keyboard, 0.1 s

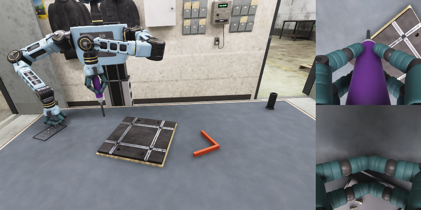R -650 552 862, -1 100 6, 98 0 18, 0, tips 19 -5 108, 19 5 108, -19 5 108, -19 -5 108. L -309 296 758, 0 100 0, 85 0 53, 10, tips 18 13 129, 19 -13 129, -19 -11 129, -19 11 129. Base. Camera 548, -2 46 89, 100 5 0

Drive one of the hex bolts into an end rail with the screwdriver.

R> r2 L> x10
